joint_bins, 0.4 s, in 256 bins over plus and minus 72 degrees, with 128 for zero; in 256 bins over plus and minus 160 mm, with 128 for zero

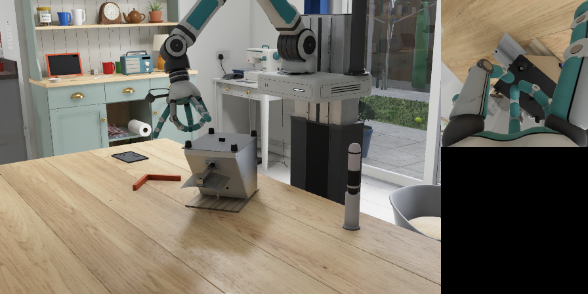R joints -8 37 96 29 47 151, 628 169 237, 2 36 -93, -96 -27 -12, 14, tips 0 -15 133, 113 -37 129, 9 12 133, -9 12 132, -111 -36 131. Torso joints 750. Base. Camera 1396 1487 571, -54 -81 -24, -83 56 -2

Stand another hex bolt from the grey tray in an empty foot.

117 128 122 92 133 141 22 128 128 128 128 128 128 128 128 128 128 128 128 128 128 128 128 128 128 128
